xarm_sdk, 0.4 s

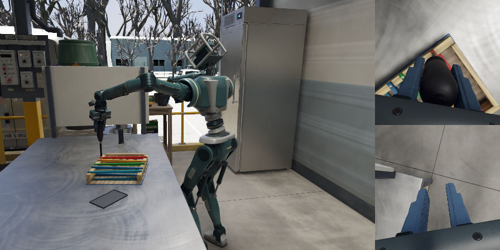R 638 -247 1042, 36 -10 -93, -22 -97 1, 24. L 378 617 995, 24 -4 -97, -17 -98 0, 36. Base. Camera -985 1532 1387, 60 -77 -22, -79 -61 1
right.set_servo_cartesian([638.3, -246.6, 1041.6, 179.1, -22.0, -12.7])
right.set_gripper_position(186)
left.set_servo_cartesian([378.5, 617.2, 994.9, -179.8, -14.1, -10.0])
left.set_gripper_position(275)
base.move(0.0, 0.0, 0.0)

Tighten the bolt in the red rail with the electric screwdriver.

right.set_servo_cartesian([638.1, -246.9, 1041.6, 179.2, -22.0, -12.7])
left.set_servo_cartesian([378.3, 617.4, 992.7, -179.8, -14.0, -9.9])
left.set_gripper_position(11)
